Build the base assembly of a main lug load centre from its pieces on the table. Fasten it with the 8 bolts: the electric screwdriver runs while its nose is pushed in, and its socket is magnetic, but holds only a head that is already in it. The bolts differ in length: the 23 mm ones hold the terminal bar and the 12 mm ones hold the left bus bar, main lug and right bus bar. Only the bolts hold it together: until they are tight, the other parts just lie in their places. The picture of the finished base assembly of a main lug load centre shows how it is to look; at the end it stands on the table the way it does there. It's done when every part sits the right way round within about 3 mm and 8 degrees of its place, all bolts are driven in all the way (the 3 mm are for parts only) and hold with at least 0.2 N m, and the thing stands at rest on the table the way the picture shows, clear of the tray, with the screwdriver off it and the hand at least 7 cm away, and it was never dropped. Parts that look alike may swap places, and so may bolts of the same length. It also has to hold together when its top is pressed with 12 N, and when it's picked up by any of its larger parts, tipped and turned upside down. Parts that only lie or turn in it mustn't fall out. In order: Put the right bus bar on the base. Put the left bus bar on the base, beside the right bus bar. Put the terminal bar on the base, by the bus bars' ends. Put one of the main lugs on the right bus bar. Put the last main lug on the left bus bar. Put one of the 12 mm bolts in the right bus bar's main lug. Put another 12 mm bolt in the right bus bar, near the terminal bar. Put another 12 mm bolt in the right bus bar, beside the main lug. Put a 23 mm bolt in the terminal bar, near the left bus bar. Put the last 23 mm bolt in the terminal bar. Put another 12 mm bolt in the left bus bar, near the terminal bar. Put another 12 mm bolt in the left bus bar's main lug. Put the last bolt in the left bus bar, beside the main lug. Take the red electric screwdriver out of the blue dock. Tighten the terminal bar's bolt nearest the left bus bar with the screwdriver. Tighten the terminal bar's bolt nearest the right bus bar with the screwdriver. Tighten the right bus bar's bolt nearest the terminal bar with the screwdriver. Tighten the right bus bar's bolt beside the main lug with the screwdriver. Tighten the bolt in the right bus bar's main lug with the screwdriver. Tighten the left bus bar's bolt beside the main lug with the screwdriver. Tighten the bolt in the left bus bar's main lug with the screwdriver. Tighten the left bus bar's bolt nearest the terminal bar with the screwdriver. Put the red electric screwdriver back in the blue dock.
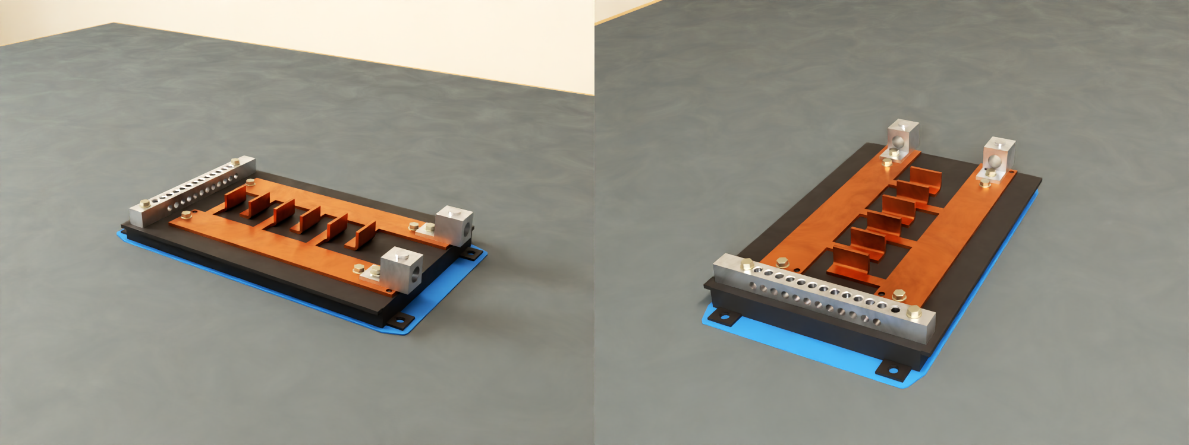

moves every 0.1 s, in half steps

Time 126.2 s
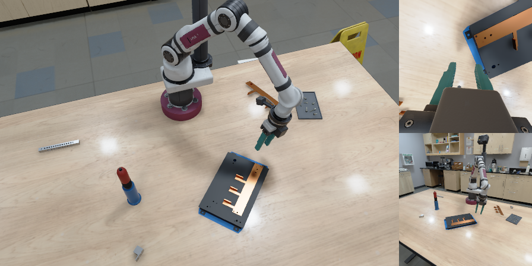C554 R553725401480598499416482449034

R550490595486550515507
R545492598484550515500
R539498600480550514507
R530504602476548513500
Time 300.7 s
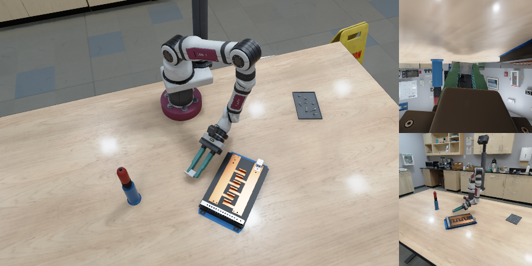C554 R492736377445541428575487435022

R521480505479530445500
R526486504477534436500
R527488507475540434500
R527490509478544433500
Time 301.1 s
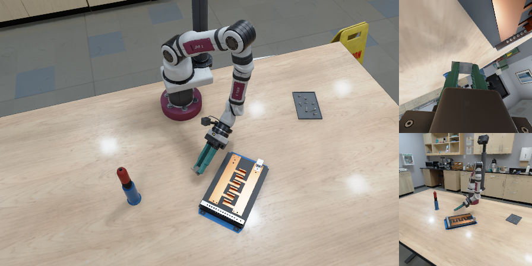C554 R497732378449554433541447426022

R527492507479546435500
R527490507481550437500
R529492509483554438500
R529494509484556440500
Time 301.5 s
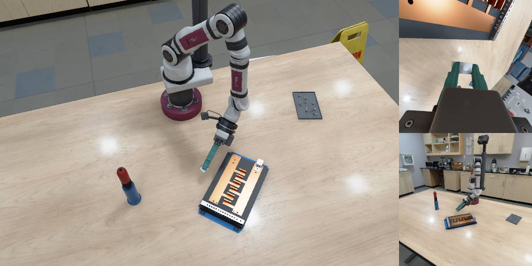C554 R502730380455568442483430431022

R527494509485558445500
R527494509487562447500
R528494511486566449500
R528496511487566451500
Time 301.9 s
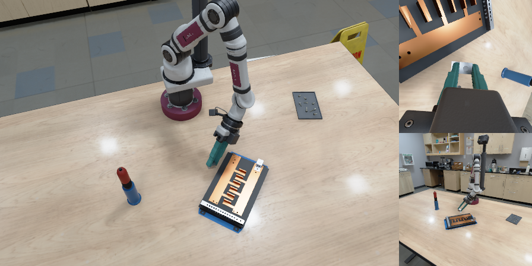C554 R507728382460578452435439455022

R528496511490568456500
R528496511492572459500
R528498513493574463500
R528498513492574467500
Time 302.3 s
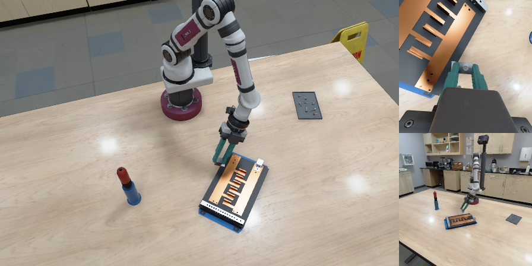C554 R513728384465587466407463502022

R525498515493576471500
R524500518494578474500
R524500518495580478500
R527500517494580482500
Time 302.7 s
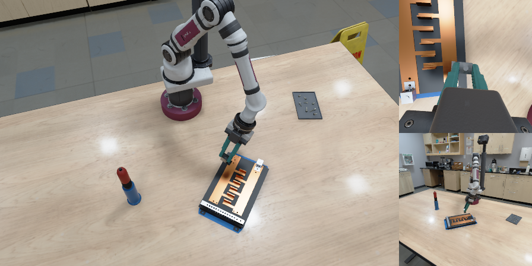C554 R519727388468593480419484557022

R527502517495582486500
R524502518496582491500
R523502516495582497500
R523502516494582500500
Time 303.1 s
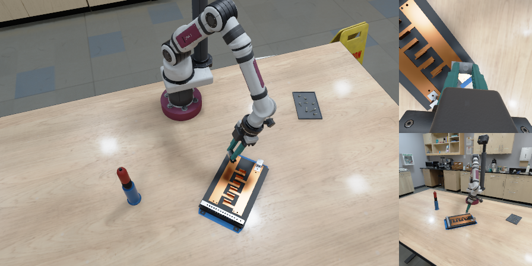C554 R525728393468595498474493596022

R522502518493580502500
R520504518494576507500
R519512515496564507500
R516518510496550507500
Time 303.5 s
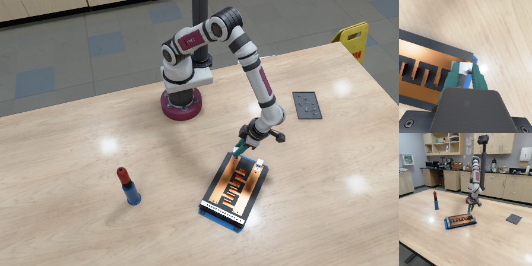C554 R530729397467594512529498596022

R511522507497534505500
R507522506497518503500
R501518502500508502500
R500510500
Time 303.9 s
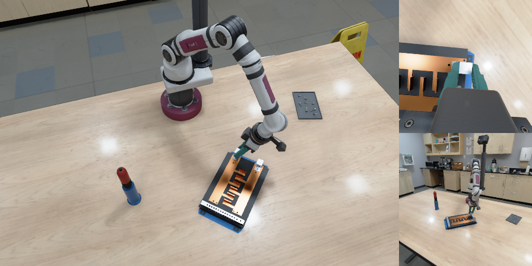C554 R532733398466593517546501589022

R500506500500500498500
hold
hold
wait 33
R498502501
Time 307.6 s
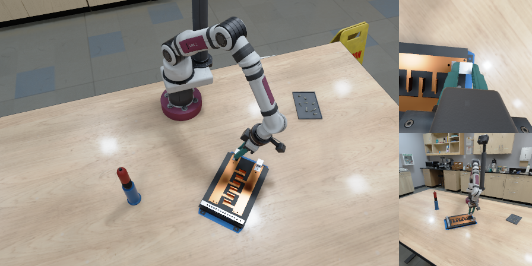C554 R532734398467593517546500589022

hold
R498502501
R498502501
R500504502
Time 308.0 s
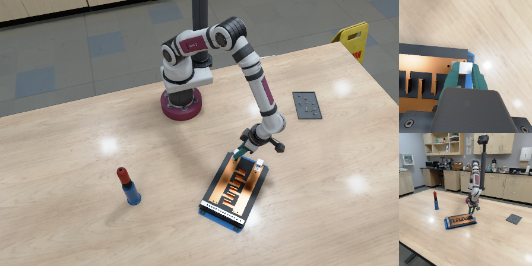C554 R531735398467593517546500589022

R500506500
R500506500
R500506500
R500500500
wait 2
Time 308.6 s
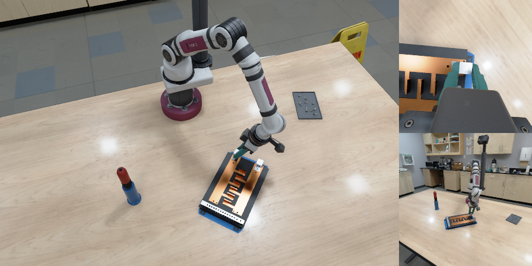C554 R531735398467593517546500589022

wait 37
R500498500
hold
hold
hold
hold
R500502498
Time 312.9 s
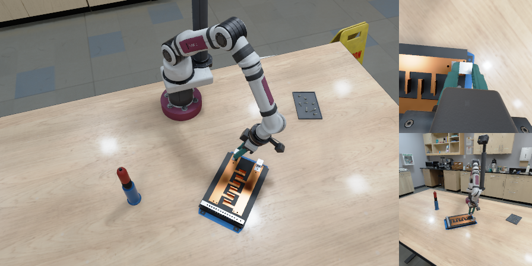C554 R531735398467593517546500589022

R500504498
R500504498
R500502500
hold
hold
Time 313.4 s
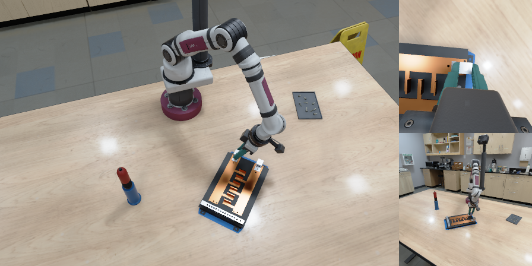C554 R531736398467593517546500589022

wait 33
R500500500500500500514
R500500500500500500509
hold
hold
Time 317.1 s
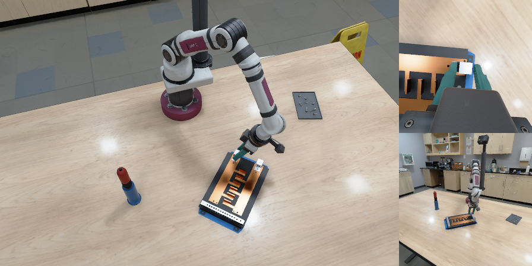C554 R531736398467593517546500589030

hold
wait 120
R502494499
R505486497500498500500
R511476499502492499500
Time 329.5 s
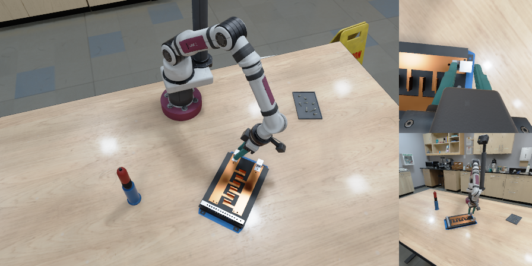C554 R532734398467593517545500589031

R518468501503484495500
R528466503507470489500
R537468507510454486500
R548474516513438481500
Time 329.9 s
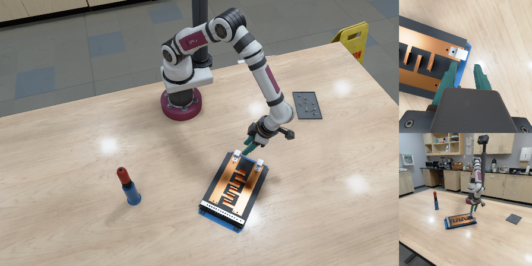C554 R537727398470594514524494597031

R552482521514426477500
R555488526514420477500
R556490531514418477496
R556488531514418477500
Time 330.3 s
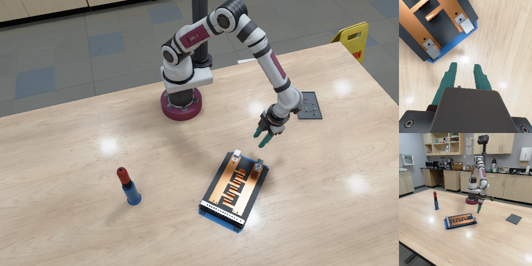C554 R550724404481598508457484589031

R556488533512418478500
R557490535510418478506
R557490537510418478514
R554494538508416477500
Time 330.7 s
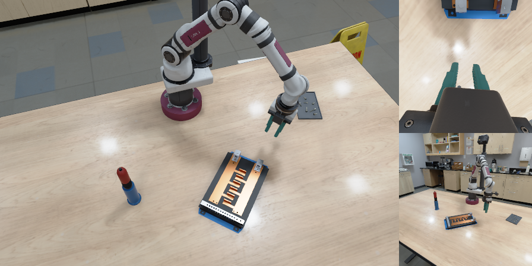C554 R562721412492599507412489546027

R554496540505416479500
R553496544505416479492
R552496546503416478481
R549496550503418478500
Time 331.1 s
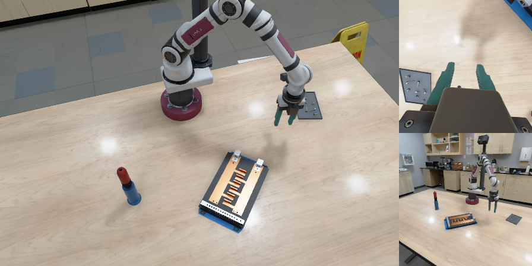C554 R572721420501600507400502492040

R546498553501418478500
R544500556500416477500
R541500560500416477500
R540504562498416475500
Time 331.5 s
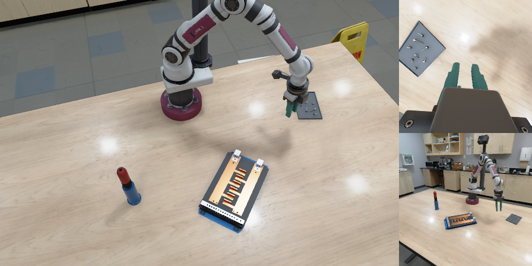C554 R583721433512599511431517429022

R540506564496418474500
R536504563496418474500
R533504564494418474494
R533506566492418473500
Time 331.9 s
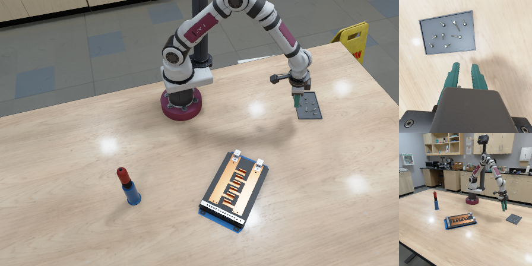C554 R591721445521596517481521404022

R533508566493418471500
R532508568493420469500
R530510567491424469500
R526516562492432473500
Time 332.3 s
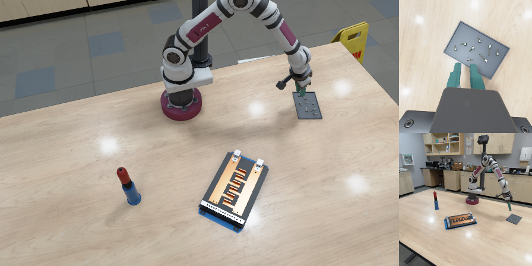C554 R599724462529592526548510413016

R519522554493444478500
R514526541496460483500
R510528527497474487500
R507524514
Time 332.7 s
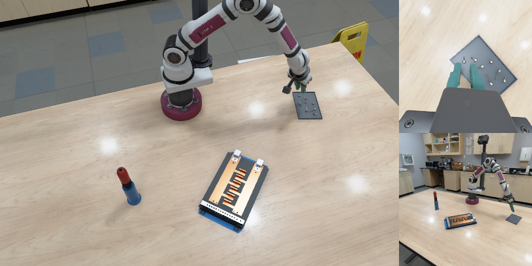C554 R601729470531590531570500429016

R504516507500496498500
R503508503
hold
hold
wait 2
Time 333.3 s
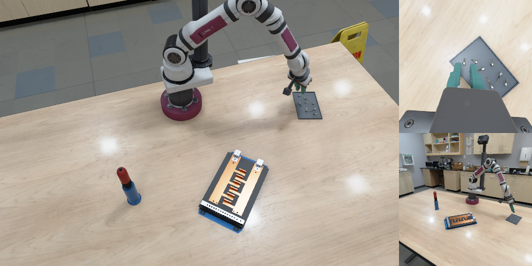C554 R602731471531590532571500429016

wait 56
R500502500
R500506502
R503512505
R506522508
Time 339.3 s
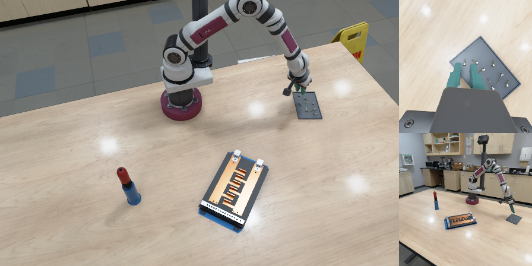C554 R602732471531590532571500429016

R506528508
R506530508
R506528508
R505526505
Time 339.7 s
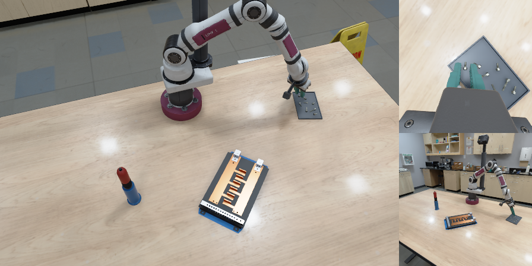C554 R604739473531590532571501429016

R502520500
R500514500
R500506500
hold
hold
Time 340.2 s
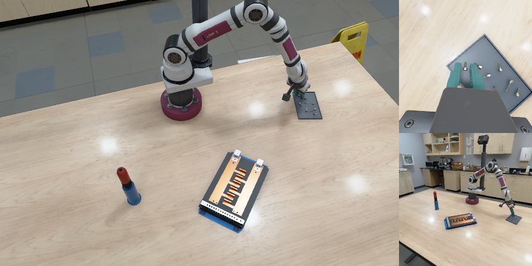C554 R604741473531590532571500429016

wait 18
R500502500500502500485
hold
R500502502500500500500
hold
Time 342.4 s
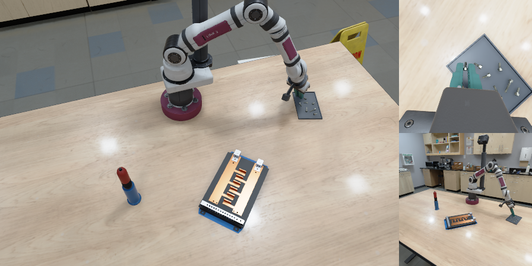C554 R604741473532590531570500429008

R500502500
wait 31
R500500500
R500494500
R499486496502502500500
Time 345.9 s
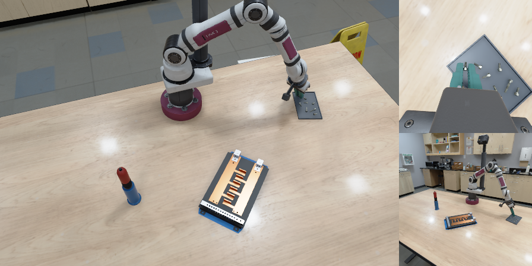C554 R604741473531590531570500429008

R498478485503508505500
R497472470508518510500
R493466453512528517500
R489464435517538523500
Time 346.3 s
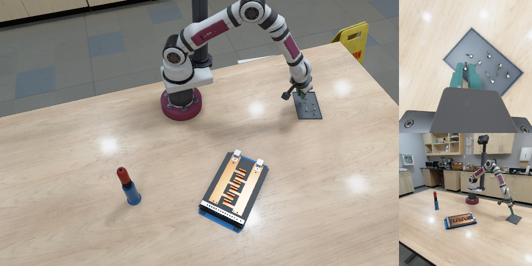C554 R603734465528590533557512419008

R486470418522548528500
R480474408523556533500
R472474406524558535500
R466474405526560535500
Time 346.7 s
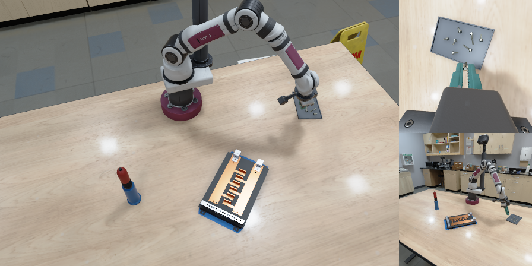C554 R598728448523590538521533408008

R464480404526560535500
R464484406526560537500
R463484410528560538500
R458482413528562538500
